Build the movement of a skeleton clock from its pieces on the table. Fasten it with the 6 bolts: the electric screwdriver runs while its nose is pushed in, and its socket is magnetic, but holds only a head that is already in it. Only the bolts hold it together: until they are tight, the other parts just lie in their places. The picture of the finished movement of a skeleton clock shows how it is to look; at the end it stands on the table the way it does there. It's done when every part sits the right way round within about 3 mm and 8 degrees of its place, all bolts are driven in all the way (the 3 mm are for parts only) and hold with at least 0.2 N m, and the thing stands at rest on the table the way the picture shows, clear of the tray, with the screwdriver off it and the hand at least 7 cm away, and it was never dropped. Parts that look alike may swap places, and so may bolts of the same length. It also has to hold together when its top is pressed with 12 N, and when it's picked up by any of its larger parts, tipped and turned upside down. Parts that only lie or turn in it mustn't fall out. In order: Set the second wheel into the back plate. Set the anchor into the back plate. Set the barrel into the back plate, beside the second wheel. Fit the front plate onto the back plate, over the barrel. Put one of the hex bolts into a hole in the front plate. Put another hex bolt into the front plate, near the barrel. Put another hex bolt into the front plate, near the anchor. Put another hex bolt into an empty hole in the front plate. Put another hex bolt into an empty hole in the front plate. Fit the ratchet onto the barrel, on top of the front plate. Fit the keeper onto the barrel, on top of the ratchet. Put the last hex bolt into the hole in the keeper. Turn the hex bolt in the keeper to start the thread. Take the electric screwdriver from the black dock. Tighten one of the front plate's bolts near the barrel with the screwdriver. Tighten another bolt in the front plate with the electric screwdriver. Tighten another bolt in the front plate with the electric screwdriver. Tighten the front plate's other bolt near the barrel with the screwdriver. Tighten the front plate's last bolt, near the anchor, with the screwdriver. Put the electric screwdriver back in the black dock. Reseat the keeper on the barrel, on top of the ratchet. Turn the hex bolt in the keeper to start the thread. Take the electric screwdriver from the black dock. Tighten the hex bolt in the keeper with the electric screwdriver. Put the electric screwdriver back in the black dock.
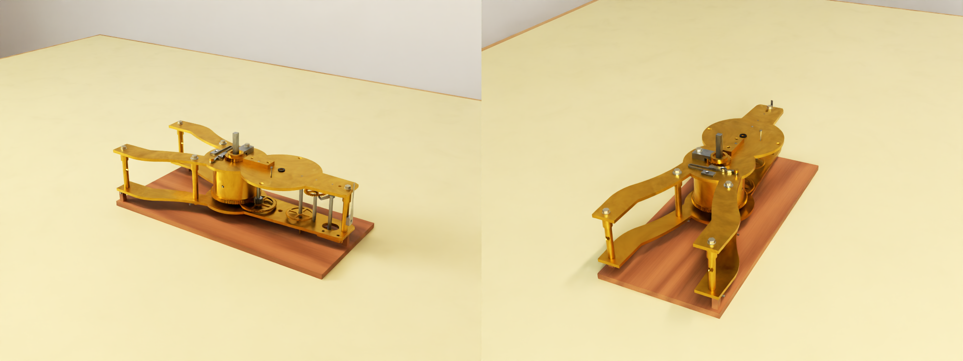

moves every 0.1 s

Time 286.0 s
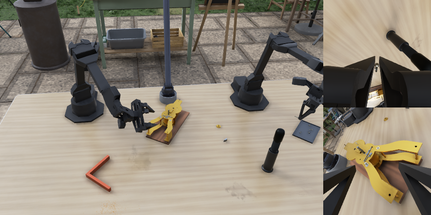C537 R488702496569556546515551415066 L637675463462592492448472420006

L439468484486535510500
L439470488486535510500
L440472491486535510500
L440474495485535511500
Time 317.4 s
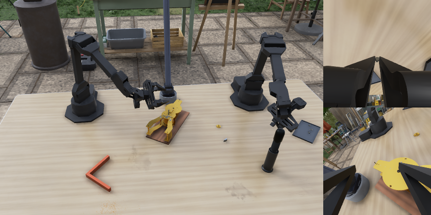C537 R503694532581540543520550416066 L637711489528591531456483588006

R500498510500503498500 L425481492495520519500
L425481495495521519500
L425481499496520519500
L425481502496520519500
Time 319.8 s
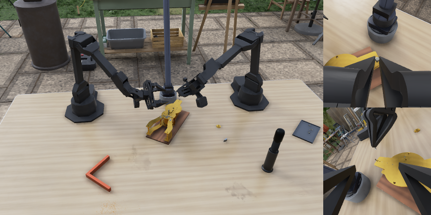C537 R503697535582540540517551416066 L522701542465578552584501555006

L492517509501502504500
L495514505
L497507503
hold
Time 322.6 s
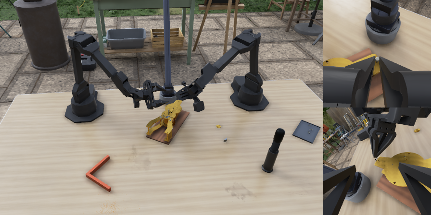C537 R503697535582540540517551416066 L521707544464576553584502554006

L496501499
L496500499
L496498498
L496497498
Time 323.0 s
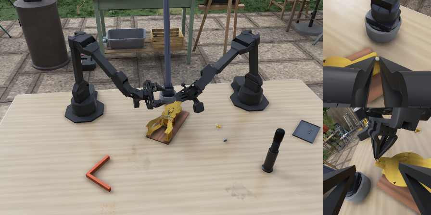C537 R503697535582540540517551416066 L521709544464576554585502553006

L496497497
hold
hold
hold
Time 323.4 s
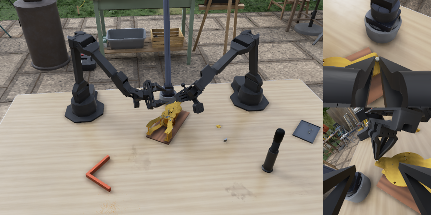C537 R503697535582540540517551416066 L521709544464576554585501553006

hold
hold
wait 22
L496495496499500502514
L496495496499500502511
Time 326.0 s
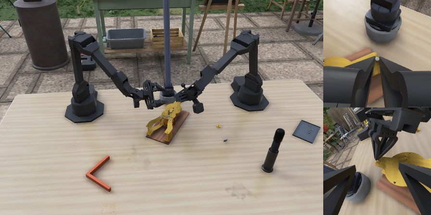C537 R502697535582540540517551416066 L521710544465576554585501553007

hold
hold
hold
hold
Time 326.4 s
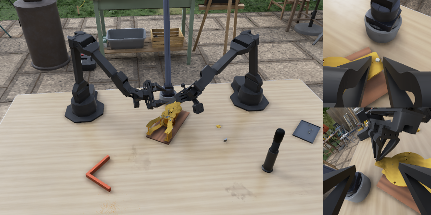C537 R502697535582540540517551416066 L521710544465576554585501553017

hold
hold
hold
hold
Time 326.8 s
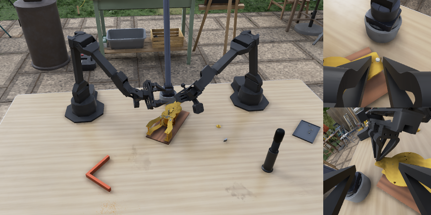C537 R502697535582540540517551416066 L521710544465576554585501553017

hold
hold
hold
hold
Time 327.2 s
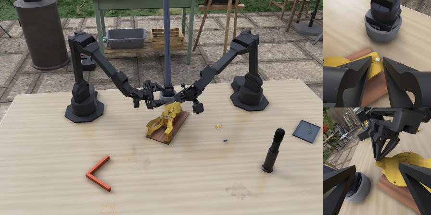C537 R502697535582540540517551416066 L521710544465576554585501553017

hold
hold
hold
hold
hold
hold
hold
hold
hold
hold
hold
hold
hold
hold
hold
L497493497
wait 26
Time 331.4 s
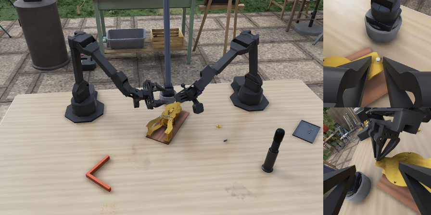C537 R502697536582540540517551416066 L521710544465576554585501553017

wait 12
L497486496498499503500
L497478495498499504500
L498470493
L501462490
L507457483497497502500
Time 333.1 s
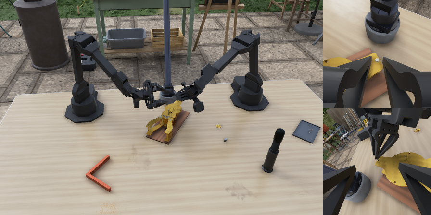C537 R502697536582540540517551416066 L521707543465576555585501553017

L515454476497494500500
L527455466497491496500
L537459457497487493500
L546467451496484489500
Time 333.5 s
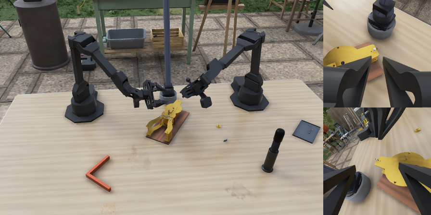C537 R502697536582540540517551416066 L529697536466579552580496559017

L552474449496481487500
L556480450497479486500
L558484452497478485503
L561487455498477484500
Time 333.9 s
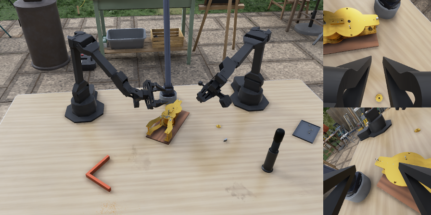C537 R502697536582540540517551416066 L543694522470584545567485573017

L562490458498477483497
L564491461498476483500
L565492462498475483500
L567495464499475483500
